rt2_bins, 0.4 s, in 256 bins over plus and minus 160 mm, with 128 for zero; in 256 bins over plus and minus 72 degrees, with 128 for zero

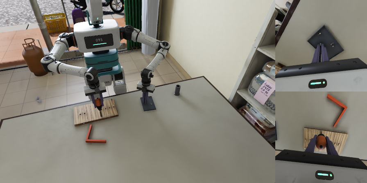R 521 -86 908, 0 0 -100, 3 -100 0, 38. L 449 265 776, 7 -5 -100, 61 79 0, 4. Base. Camera 1398 -36 1761, -73 18 -66, 26 97 -2

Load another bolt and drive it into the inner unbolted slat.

0 128 128 128 128 128 128 200 128 128 129 128 128 128 255 128 128 128
